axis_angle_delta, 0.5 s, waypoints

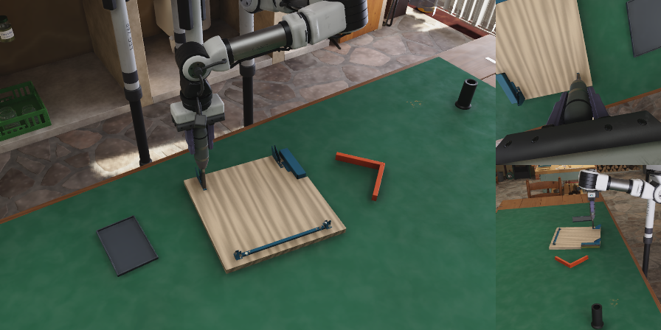R 318 -464 157, 0 0 -100, -64 -77 0, 35. Base. Camera 825 -1199 896, -34 66 -67, 89 46 0

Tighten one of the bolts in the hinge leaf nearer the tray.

rotation: 0.92 0.39 -0.06 0.1; gripper: 0.0
base: 0.0 0.0 0.0
